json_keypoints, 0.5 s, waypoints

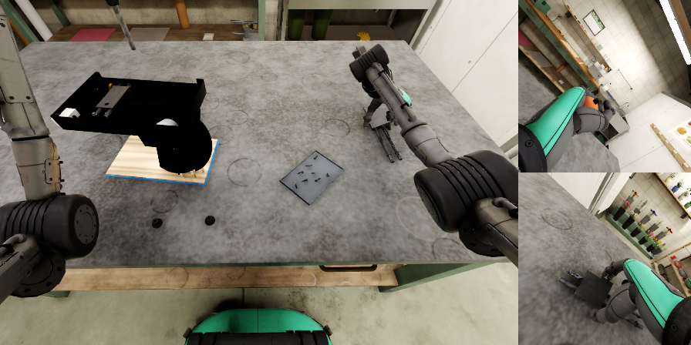R 664 -374 26, 0 -9 -100, 4 -99 9, 71, tips 15 3 124, 23 90 126, 7 90 125, -10 40 66, -21 39 59. L 689 204 444, 50 -86 8, -86 -51 -6, 0, tips 37 -65 102, 20 -36 71, 5 -35 70, -9 -31 65, -22 -31 60. Base. Camera 166 -1 462, 59 -1 -81, -1 -100 0
{"right": {"points": [663.3, -363.0, 145.8, 662.0, -328.8, 22.1, 665.4, -419.5, 30.5], "thumb": [15.0, 3.4, 124.4], "index": [23.3, 89.7, 125.8], "middle": [6.7, 89.6, 125.1], "ring": [-9.8, 40.0, 66.1], "little": [-21.1, 39.1, 59.4]}, "left": {"points": [629.0, 307.1, 434.1, 680.7, 198.7, 443.5, 697.9, 208.9, 444.8], "thumb": [36.8, -65.1, 102.0], "index": [19.9, -35.6, 71.1], "middle": [5.4, -34.8, 70.1], "ring": [-9.1, -30.8, 64.7], "little": [-22.0, -31.1, 60.0]}, "base": [0.0, 0.0, 0.000]}

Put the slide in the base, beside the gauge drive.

{"right": {"points": [662.1, -363.7, 136.3, 661.2, -331.4, 12.7, 664.6, -418.2, 20.8], "thumb": [15.1, 6.9, 124.4], "index": [23.3, 88.3, 125.7], "middle": [6.7, 86.1, 125.1], "ring": [-9.9, 40.0, 66.2], "little": [-20.9, 39.1, 60.1]}, "left": {"points": [628.5, 306.9, 435.6, 680.2, 198.5, 444.3, 697.4, 208.6, 445.6], "thumb": [34.3, -71.2, 98.5], "index": [20.9, -43.7, 55.1], "middle": [6.3, -44.8, 55.1], "ring": [-8.7, -41.9, 54.3], "little": [-22.5, -41.4, 47.9]}, "base": [0.0, -0.2, 0.000]}
